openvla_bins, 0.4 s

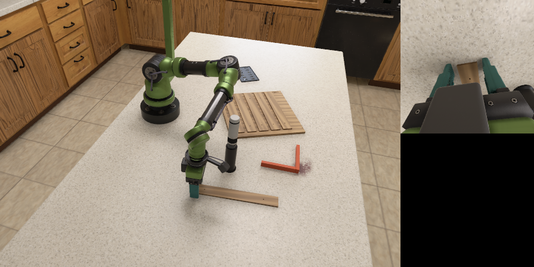R -13 175 954, -1 75 66, 19 -64 74, 56. Camera 772, 1 -75 -66

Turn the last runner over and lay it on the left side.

128 124 124 128 128 128 153
